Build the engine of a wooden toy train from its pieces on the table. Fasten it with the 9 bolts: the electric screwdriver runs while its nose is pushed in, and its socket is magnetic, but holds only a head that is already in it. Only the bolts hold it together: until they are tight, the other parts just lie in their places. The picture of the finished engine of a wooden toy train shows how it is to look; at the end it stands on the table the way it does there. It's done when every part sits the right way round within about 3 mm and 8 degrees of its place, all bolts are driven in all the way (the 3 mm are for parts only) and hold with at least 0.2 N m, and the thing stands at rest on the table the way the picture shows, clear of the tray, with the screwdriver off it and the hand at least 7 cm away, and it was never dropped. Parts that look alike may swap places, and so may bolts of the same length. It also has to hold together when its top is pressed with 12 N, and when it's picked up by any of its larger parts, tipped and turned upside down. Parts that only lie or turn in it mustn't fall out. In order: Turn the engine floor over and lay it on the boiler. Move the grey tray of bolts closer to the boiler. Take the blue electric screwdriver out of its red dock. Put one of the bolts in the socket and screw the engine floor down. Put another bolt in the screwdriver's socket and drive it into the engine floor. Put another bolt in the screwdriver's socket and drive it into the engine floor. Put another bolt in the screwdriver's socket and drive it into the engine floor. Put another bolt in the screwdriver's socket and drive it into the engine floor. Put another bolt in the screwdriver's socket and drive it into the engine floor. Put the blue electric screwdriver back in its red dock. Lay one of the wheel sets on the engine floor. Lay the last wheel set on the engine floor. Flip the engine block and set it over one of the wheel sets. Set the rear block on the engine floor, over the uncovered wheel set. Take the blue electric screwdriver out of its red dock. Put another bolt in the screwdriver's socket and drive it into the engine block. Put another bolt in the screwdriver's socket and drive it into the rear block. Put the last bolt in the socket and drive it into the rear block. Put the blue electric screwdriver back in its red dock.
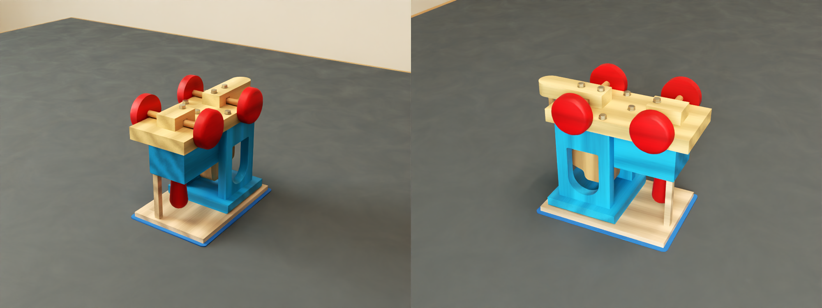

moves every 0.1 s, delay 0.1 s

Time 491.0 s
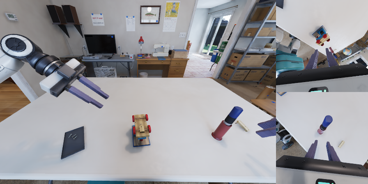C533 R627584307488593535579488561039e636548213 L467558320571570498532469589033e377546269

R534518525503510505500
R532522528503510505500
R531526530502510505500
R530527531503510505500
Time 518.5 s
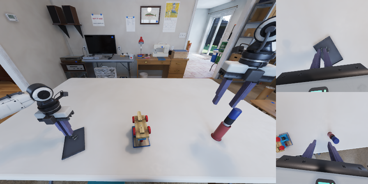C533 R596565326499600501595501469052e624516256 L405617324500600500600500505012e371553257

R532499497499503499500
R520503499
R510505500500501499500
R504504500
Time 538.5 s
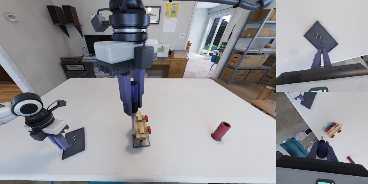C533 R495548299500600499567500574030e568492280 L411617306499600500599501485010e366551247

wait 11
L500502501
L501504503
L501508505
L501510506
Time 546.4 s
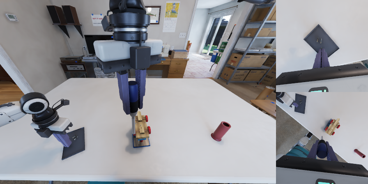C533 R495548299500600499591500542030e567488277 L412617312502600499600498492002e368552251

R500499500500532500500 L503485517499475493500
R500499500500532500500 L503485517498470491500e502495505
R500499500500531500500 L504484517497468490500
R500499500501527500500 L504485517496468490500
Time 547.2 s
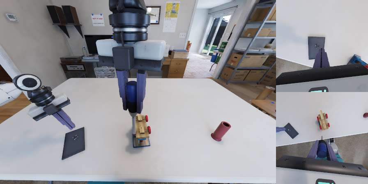C533 R496547300499600500594500467030e565482270 L415603327528596500566481572002e371550258

L513491509489469490500
L519493504488470490500
L522496500487471490500
L525498497486471490500
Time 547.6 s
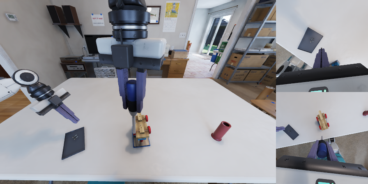C533 R496547300499600500594500465030e565482270 L422599330543590500523489597002e371551259

L525499496485471490500
L524498496484472490500e498500496
L524497497483473490500
L525496497482473490500
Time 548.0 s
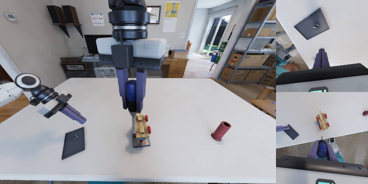C533 R495547300499600500594500465030e565482270 L433599329556583501480512597002e371552257

L526497496480474489500
L525497496479475489500
L525498496479476489500
L525498496478476490500
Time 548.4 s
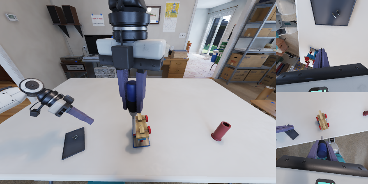C533 R496547300499600500594500465030e565482270 L444597327568574501450545574002e371554257

L525498495477477490500
L524497494476478489500
L523497492475479489500e497500495
L521495489475480489500
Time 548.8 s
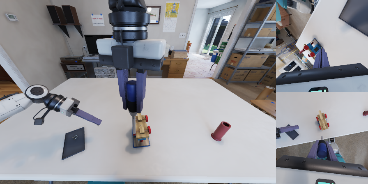C533 R496547300499600500594500465030e565482270 L457596324579561502441576527002e370555255

L519494486474481489500
R500499499 L518494484473482489500
L517494484473483490500
L517494485472485490500
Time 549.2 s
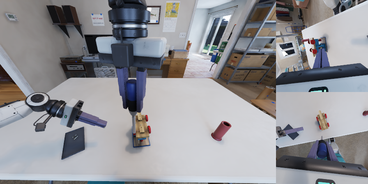C533 R496547299499600500594500465030e565481270 L464593319586550503451586484002e368555251

L518494485471486489500
L518494484471486489500
L518494484471487489500
L518494484470489489500
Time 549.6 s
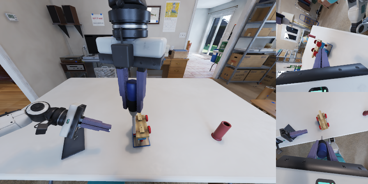C533 R496547299499600500594500465030e565481270 L472590312593537503472574439002e367556248

L517494484469490489500e499499496
L517494485469491490500
L518494485470492490500
L519495485470494490500e502514496
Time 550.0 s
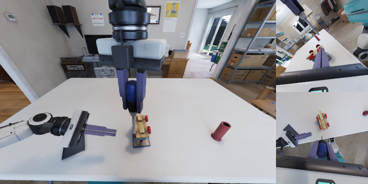C533 R496547299499600500594500465030e565482270 L479588305597524503493540409002e367557246

L519495487473495491500e503520496
L521496490479496493500
L523497494486498495500e507517504
L523498497493499497500
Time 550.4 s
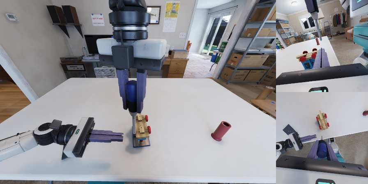C533 R496547299499600500594500465030e565481270 L488586300599513503503505400002e369565247

L521499498e508516508
L516500499
L510500500e505509504
L504500500
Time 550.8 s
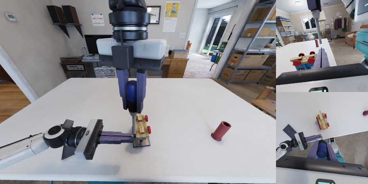C533 R496547299499600499594500465030e565481270 L496586300599511503503501400002e372570249

hold
L500500501
hold
hold
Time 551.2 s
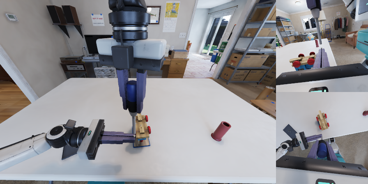C533 R496547299499600500594500465030e565482270 L497586300599511503503501400002e372571250

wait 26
R500501500
R500504501
R500506501
R500506501499500500500
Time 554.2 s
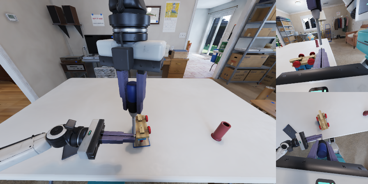C533 R496549300499600499594500465030e565482271 L497586300599511503503501400002e372571250

R500505501499499500500
R500505501500496500500
R500503500501489500500
R500500499500479500500
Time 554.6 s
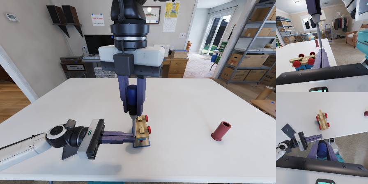C533 R496551300500600499595500470030e566483272 L497586300599511503503501400002e372571250

R500500499500473500500
R500500500500472500500
R501499499500472500500
R501499500500472500500
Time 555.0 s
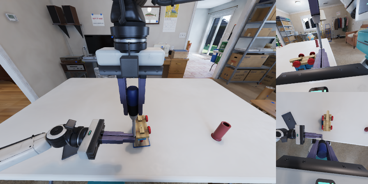C533 R496551300500600499600500510030e567487276 L497586300599511503503501400002e372571250

R501500500500472500500
R501500501500473500500
R500500501500473500500e500506506
R499500501500472500500
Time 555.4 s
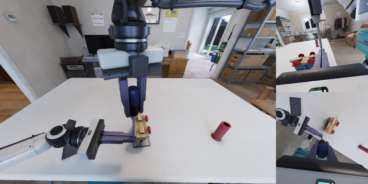C533 R496551300500600499587500550030e568490279 L497586300599511503503501400002e372571250

R499500499500481500500
R500500499500499500500
R500499499500514500500
R500499499500523500500
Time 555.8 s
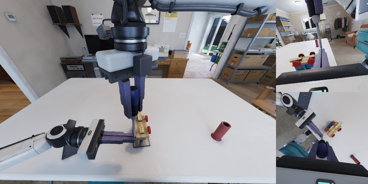C533 R496552300501600499578500563030e568491280 L497586300599511503503501400002e372571250

R500500499500527500500
R500501500500528500500
R500500501500528500500e497491491
R500500501500528500500
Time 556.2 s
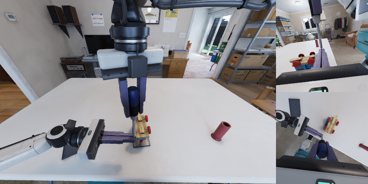C533 R496552300500600499596500527030e567488277 L497586300599511503503501400002e372571250

R499499500500528500500
R499499500501528499500
R499499500501526499500
R500499500501523500500
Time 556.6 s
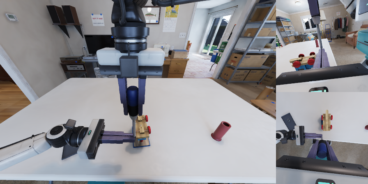C533 R495552300500600499599500485030e566484273 L497586300599511503503501400001e372571250

R500499500500517500500
R500499500500508500500
hold
hold
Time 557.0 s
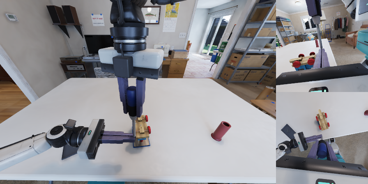C533 R495552300500600499594500465030e565483272 L497586300599511503503501400002e372571250

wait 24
L500500500499500500515
L500500500499500500508
L500500500500500500500
hold
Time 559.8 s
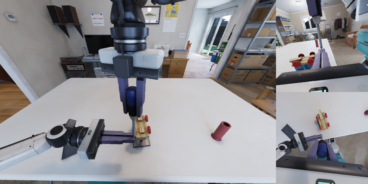C533 R495552300500600499594500465030e566483272 L497586300599511503503500400017e372571250

hold
hold
L499500500e501503497
L497500500
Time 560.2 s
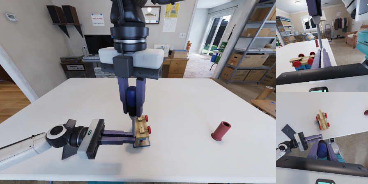C533 R495552300500600499594500465030e566483272 L497586300599511503503500400009e372571249

R500498500 L492500500e498502492
R500497500 L485500500500500501500
R500496500 L478502502501500504500
R501497501 L472505505503500508500
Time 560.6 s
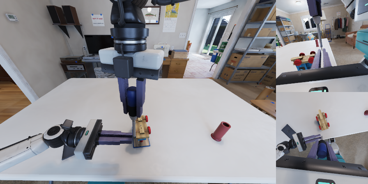C533 R495552300500600499594500465030e566483272 L492587300599512503503500400009e370570245

R503498506 L467510508504501515500
R506499514 L462516511505503522500
R510500522 L457520513506503527519
R513502528 L453522515506504529500
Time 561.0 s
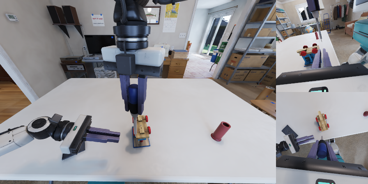C533 R497551304500600499594500465030e566485274 L477592304593538503500508400009e366559244

R514503529 L452523515506505530500
R513505528 L451524515505505530500
R509507521 L450523514505506531500
R505510512 L449521514504507531500
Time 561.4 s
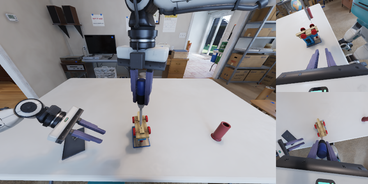C533 R503553316499600498594500465030e568489278 L455602310567574502488514402028e367555248

R503510506 L448519515503507530500
R501508502 L448519515502507530500
R500505500 L449518514502508529500
L451517513501508527500
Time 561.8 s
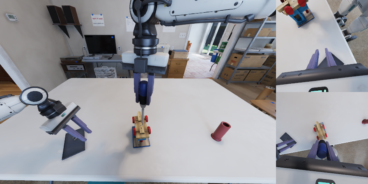C533 R504558319500600499594500465030e568490279 L432611317529596501472509404028e370554256

L456515512500506522500
L466512511500504514500
L477508508500503508500
L488504504
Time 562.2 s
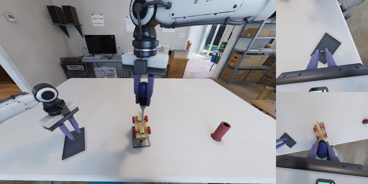C533 R504558318500600499594500465030e568490279 L414617322502600500464501407028e372555259

L496502501
hold
hold
hold
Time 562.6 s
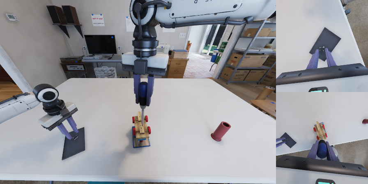C533 R504558319500600499594500465030e568490279 L412617323500600500463500407028e372555259

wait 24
R500500499 L501502500
R499501499 L502504499
R499503500e498499498 L504507497
R498504499 L505509496501501500500e499500499
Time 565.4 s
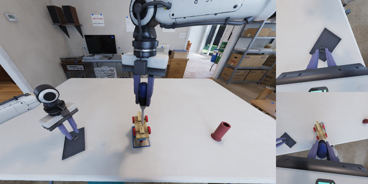C533 R504558318500600499594500465030e568490279 L412619323500600500463500407028e372556259

R498504499 L505509497
R499503499 L504508499
R500504500 L503509499
R500504500 L501508500
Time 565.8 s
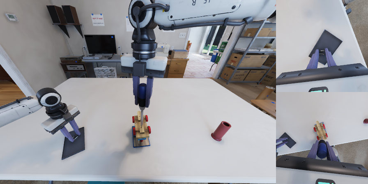C533 R503560318500600499594500465030e568490279 L414622322500600501462501408028e372556259

R500503500 L500506500
R500503500 L500504500
R500503500
R499502500 L500501500
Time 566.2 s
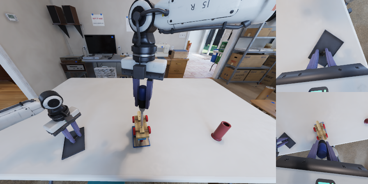C533 R503561318500600499594500465030e568491279 L415624322500600501462501408028e372556259

hold
R500500500
L500501500500500500472
hold
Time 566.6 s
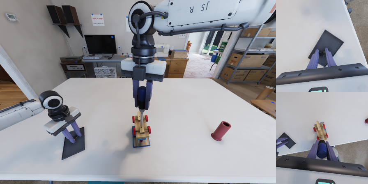C533 R503562318500600499594500465030e568491280 L414624322500600501462501408028e372556259

hold
hold
hold
hold
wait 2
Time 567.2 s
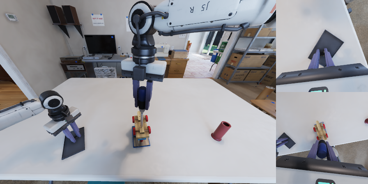C533 R503562318500600499594500465030e568491280 L415624322500600501462501408021e372556259

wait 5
R500501500
R500506500
R500509500
R500510500
R500511500
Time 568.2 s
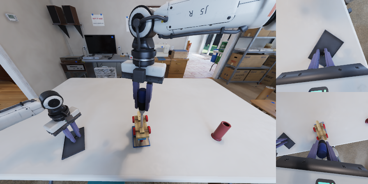C533 R503564318500600499594500465030e568492280 L415624322500600501462501408021e372556259

hold
hold
hold
hold
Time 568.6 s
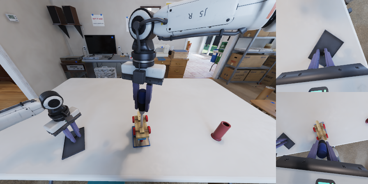C533 R503565318500600499594500465030e568492281 L415624322500600501462501408021e372556259

R500507500
hold
hold
R500507500
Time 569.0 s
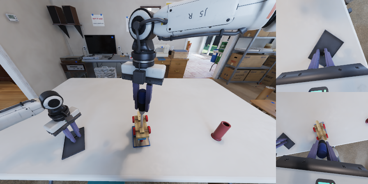C533 R503565318500600499594500465030e568492280 L415624322500600501462501408021e372556259

R501507500
hold
R500507501
hold
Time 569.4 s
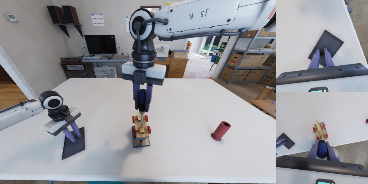C533 R503565318499600499594500465030e568492281 L415624322500600501462501408021e372556259

hold
R500507500
hold
R500507500
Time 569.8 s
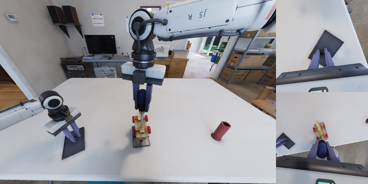C533 R503565318500600499594500465030e568492281 L415624322500600501462501408021e372556259

hold
R500507500
hold
hold
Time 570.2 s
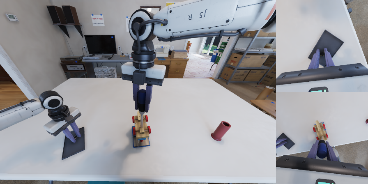C533 R503565318500600499594500465030e568492281 L415624322500600501462501408021e372556259

Re511524518
R500507500
R501507501
L500500500
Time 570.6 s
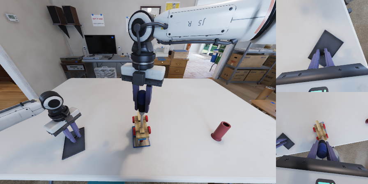C533 R503566318500600499594500465030e571498285 L414625322500600501462501408021e372556259

L500497500
R500507500 L501495501
R500508500 L503493500
L504496500
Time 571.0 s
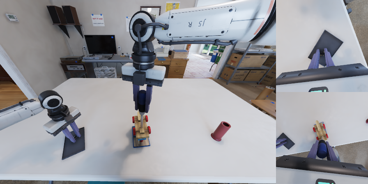C533 R503566318500600499594500465030e571498285 L415623322500600501462501408021e372556259

L504501500
L503505501
L501506501
L500505500
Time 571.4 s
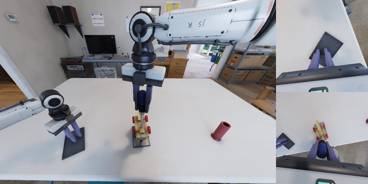C533 R503566318500600499594500465030e571498285 L416623322500600501462501408021e373556260

L500503500
hold
R500507500
hold
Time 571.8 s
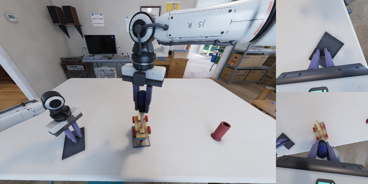C533 R503566318500600499594500465030e571498285 L416624321500600501462501408021e373557260

R500507500
hold
R500507500
hold
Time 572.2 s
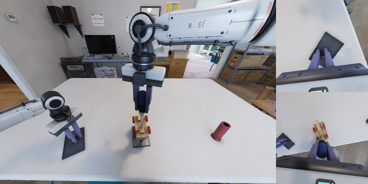C533 R503566318500600499594500465030e571498285 L416624321500600501462501408021e373557260

R500507500
hold
R500507500
hold
